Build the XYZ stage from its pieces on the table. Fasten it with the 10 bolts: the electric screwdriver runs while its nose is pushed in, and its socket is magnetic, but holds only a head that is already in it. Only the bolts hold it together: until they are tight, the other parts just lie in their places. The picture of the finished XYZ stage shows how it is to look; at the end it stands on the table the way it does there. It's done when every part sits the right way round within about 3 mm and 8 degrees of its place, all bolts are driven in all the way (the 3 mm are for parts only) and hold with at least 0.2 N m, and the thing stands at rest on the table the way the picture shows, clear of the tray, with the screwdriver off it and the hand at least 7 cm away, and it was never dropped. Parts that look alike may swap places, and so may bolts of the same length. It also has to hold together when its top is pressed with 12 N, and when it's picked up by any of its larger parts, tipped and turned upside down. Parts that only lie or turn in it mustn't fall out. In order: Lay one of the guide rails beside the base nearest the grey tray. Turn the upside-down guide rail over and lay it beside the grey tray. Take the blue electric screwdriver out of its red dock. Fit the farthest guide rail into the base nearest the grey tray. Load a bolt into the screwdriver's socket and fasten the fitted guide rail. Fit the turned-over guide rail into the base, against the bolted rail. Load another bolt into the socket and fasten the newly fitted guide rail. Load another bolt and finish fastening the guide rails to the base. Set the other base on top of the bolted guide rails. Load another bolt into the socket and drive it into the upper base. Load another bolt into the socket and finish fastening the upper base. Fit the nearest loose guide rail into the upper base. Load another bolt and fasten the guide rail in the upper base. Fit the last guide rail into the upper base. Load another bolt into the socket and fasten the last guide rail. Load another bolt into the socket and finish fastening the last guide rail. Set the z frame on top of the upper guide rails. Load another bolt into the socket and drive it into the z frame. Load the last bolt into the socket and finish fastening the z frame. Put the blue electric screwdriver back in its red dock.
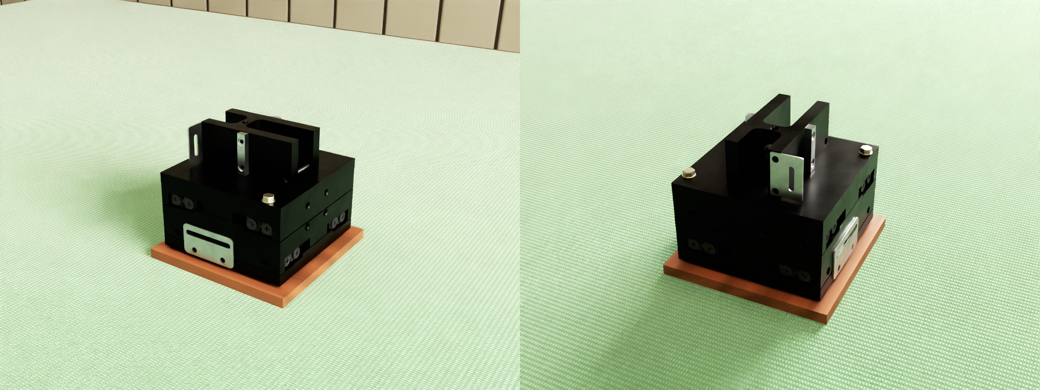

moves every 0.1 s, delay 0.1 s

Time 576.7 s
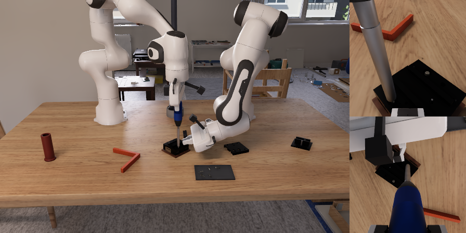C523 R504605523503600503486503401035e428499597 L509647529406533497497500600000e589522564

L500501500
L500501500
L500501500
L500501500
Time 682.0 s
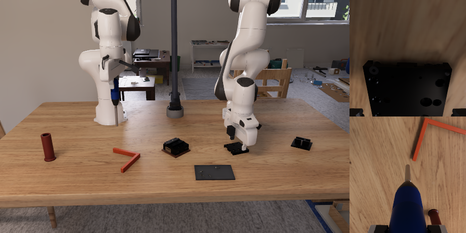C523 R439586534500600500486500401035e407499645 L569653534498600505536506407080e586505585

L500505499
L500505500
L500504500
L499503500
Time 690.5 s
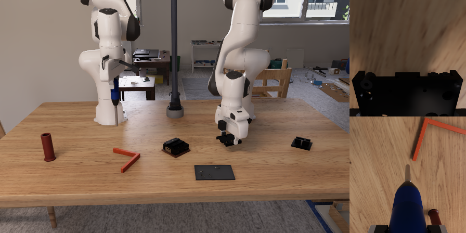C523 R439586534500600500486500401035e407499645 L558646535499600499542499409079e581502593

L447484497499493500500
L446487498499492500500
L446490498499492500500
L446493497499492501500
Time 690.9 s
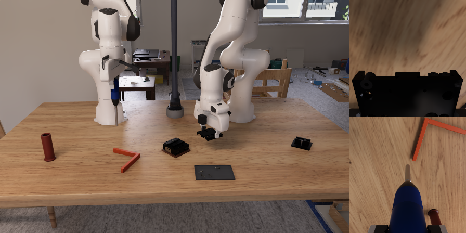C523 R439586534500600500486500401035e407499645 L535639534501600497553497415079e576501597

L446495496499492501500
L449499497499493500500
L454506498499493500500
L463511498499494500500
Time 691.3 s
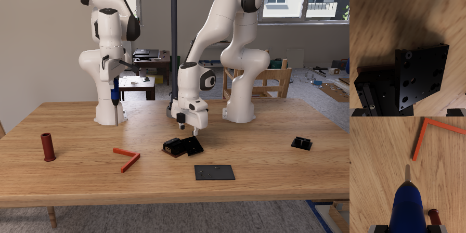C523 R439586534500600500486500401035e407499645 L512637533501600496563496423070e568504593

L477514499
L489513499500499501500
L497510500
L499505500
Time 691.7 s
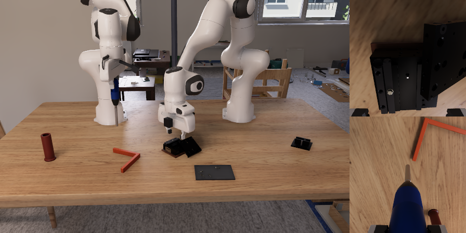C523 R439586534500600500486500401035e407499645 L501642532502600496568496427070e561510588

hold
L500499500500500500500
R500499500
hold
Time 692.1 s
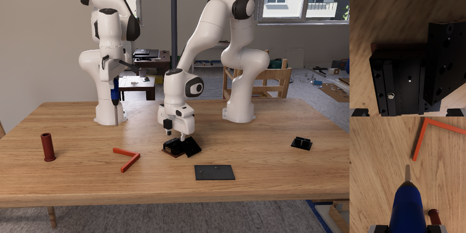C523 R439586534500600500486500401035e407499645 L501643532501600496568496427070e560510588

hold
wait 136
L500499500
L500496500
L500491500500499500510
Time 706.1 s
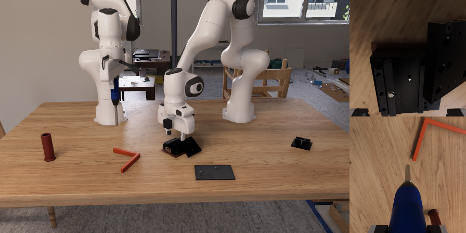C523 R439586534500600500486500401035e407499645 L501643532501600496568496427070e561510588

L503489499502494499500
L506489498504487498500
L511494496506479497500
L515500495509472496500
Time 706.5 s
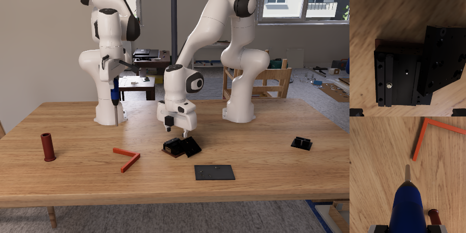C523 R439586534500600500486500401035e407499645 L502639532503600500577498437080e562508590

L517505495510468496500
L515505495510467498500
L515505495510467499500
L515505494510467500500
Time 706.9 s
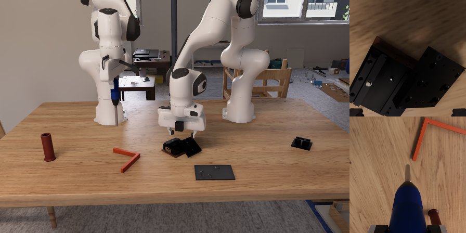C523 R439586534500600500486500401035e407499645 L509640530503599517598501480080e563509587

L515506495511468502500
L515505495511468503500
L515504494511468505500
L514504494512469507500
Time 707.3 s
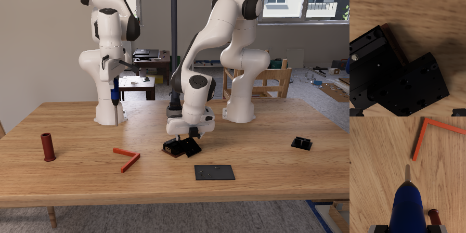C523 R439586534500600500486500401035e407499645 L516643527488595530596503529080e566511583

L513505494512471508500
L510506496511474509500
L505509500508481507500
L502511502504489504500
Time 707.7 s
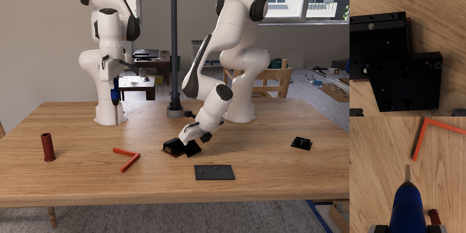C523 R439586534500600500486500401035e407499645 L521645525463586535574505567080e571512579

L498508503502496502500
L499504502
hold
hold
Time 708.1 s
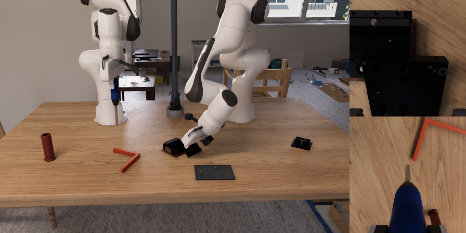C523 R439586534500600500486500401035e407499645 L520648527458584535570505571080e572513576

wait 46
L499501500
L498501501
L498502502
L498503502
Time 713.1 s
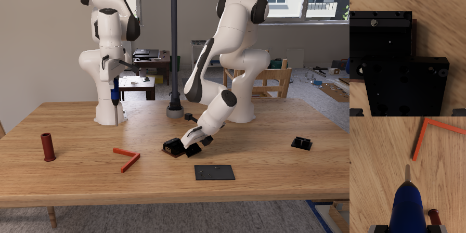C523 R439586534500600500486500401035e407499645 L520648527458584535570505571080e572514576

L497505502501500500500
L496504502
L497504502
L498503502
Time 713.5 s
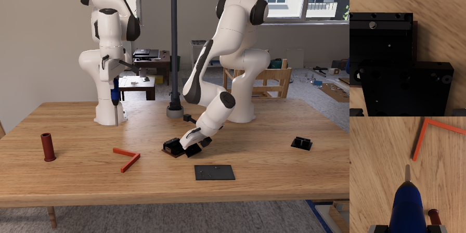C523 R439586534500600500486500401035e407499645 L519650528458584536570505571080e571515575

L499503502
L499502501
L499503501
L499502501
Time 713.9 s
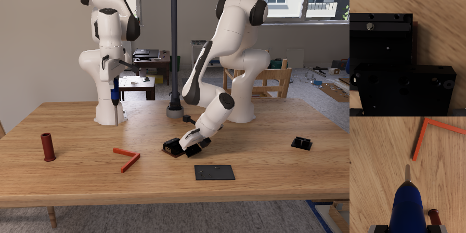C523 R439586534500600500486500401035e407499645 L518651528458584536570505571080e571515575

L499502501
hold
L498501500
L497500498
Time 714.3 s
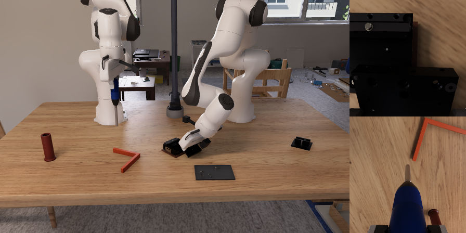C523 R439586534500600500486500401035e407499645 L518652528458584535570505571080e570516574

L497501498501501499500
L498501499
L499501500501501498500
L499501500502502498500
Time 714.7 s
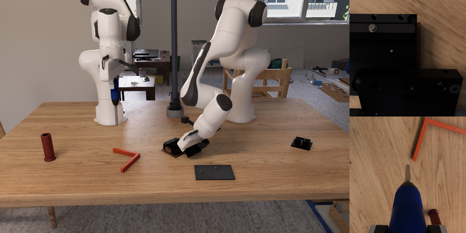C523 R439586534500600500486500401035e407499645 L517652528460584537571503571080e570516574

L499501499502502499500
L499501499501501499500
L499501500501501499500
hold
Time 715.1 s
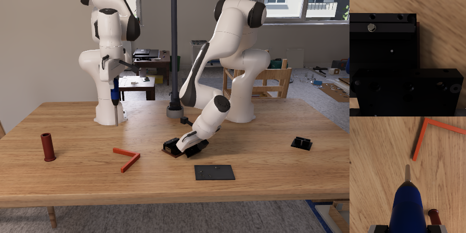C523 R439586534500600500486500401035e407499645 L516653528463584540572499569080e569517573

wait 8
L500500500500500500490
hold
hold
hold
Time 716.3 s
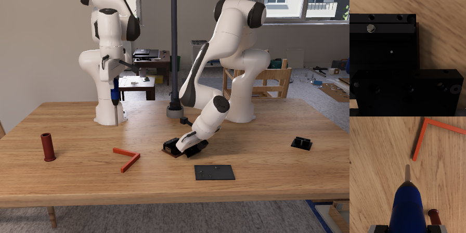C523 R439586534500600500486500401035e407499645 L516653528463584540573499568080e569518573

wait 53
L500499499
L501498499
L501495499
L502491498
L502487496499500499500
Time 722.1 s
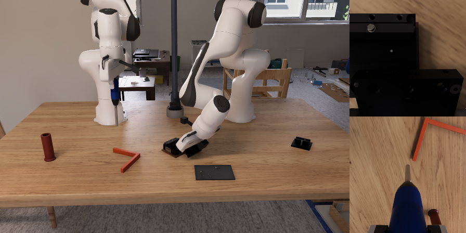C523 R439586534500600500486500401035e407499645 L517652528463584540573499569080e569517573

L502485496497500498500
L501485498495500496500
L500485500491500492500
L497485502488500489500
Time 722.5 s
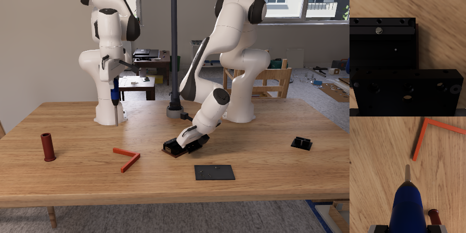C523 R439586534500600500486500401035e407499645 L517646526466586537573499569080e570513577

L491488504486501487500
L487492506486501486500
L483496507486500486500
L480498508486500487500
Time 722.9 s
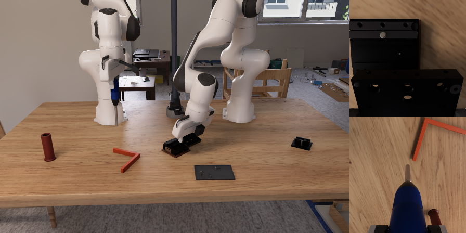C523 R439586534500600500486500401035e407499645 L514641528482596520573499569080e566508587

L477500509487501489500
L476502509489501491500
L481506507492500493500
L487507504495500495500
